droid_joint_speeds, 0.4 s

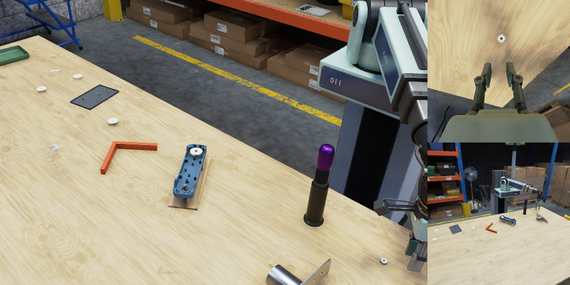R joints -38 79 28 40 0 -79 -81, 456 323 41, 0 0 -100, -87 -49 0, 30. Torso joints 640. Base. Camera 1169 420 753, -59 -56 -58, -69 73 0

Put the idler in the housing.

[-0.01, -0.01, 0.002, 0.002, -0.01, 0.01, -0.01, 0.69, 0.000, 0.000, 0.000, 0.000]
